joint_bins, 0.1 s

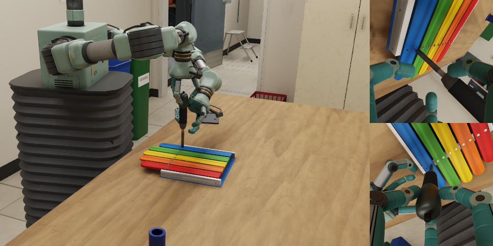R joints 106 28 -97 110 -109 102 34, 444 -87 974, 1 2 -100, -96 -27 -2, 28, tips 0 -25 144, 18 9 143, -18 10 143. L joints 83 25 -105 86 -53 54 -34, 462 -53 860, -30 -75 -59, 70 -59 40, 49, tips 0 33 134, 28 -17 134, -28 -16 134. Torso joints 312. Base. Camera 623 -1558 1421, -11 94 -34, 99 12 2

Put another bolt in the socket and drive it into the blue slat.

128 128 128 128 128 128 128 24 128 128 128 128 128 128 128 128 128 129 127 128 128 128 128 129 88 128 128 128 128 128 128 128 128 128 128 128 128 128
